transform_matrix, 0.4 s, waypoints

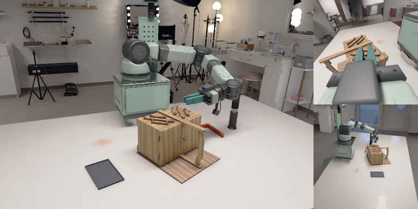R 325 102 211, -3 -99 -13, -100 3 3, 14. Camera 1160 -374 549, -87 35 -35, 37 93 2
matrix: 0.030 -0.999 -0.034 0.325 -0.128 0.029 -0.991 0.102 0.991 0.034 -0.127 0.211; gripper: 0.014

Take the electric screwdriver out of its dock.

matrix: 0.052 -0.997 0.052 0.333 -0.380 -0.068 -0.923 0.156 0.924 0.028 -0.382 0.247; gripper: 0.056
